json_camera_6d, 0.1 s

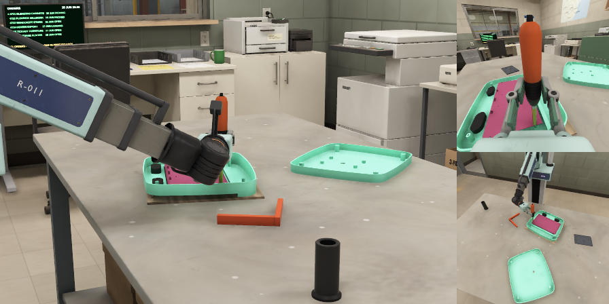R -17 -37 1548, 11 -25 96, 99 4 -10, 29. Base. Camera 473, -1 -97 -23
{"arm": {"position": [-0.017, -0.037, 1.548], "rotation": [0.009, -0.967, -0.256, 0.994, 0.037, -0.104], "gripper": 0.029}, "base": [0.000, 0.000, 0.000]}

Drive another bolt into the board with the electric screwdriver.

{"arm": {"position": [-0.018, -0.036, 1.549], "rotation": [-0.011, -0.971, -0.239, 0.994, 0.016, -0.111], "gripper": 0.000}, "base": [0.000, 0.000, 0.000]}
